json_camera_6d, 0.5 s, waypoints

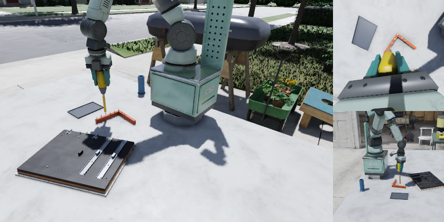R -280 -125 914, -4 81 59, 100 3 2, 40. Camera 527, 3 -88 -48
{"arm": {"position": [-0.280, -0.125, 0.914], "rotation": [0.008, -0.589, 0.808, 0.999, 0.034, 0.015], "gripper": 0.040}}

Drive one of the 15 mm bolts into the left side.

{"arm": {"position": [-0.306, -0.139, 0.865], "rotation": [0.008, -0.588, 0.809, 0.999, 0.035, 0.016], "gripper": 0.030}}
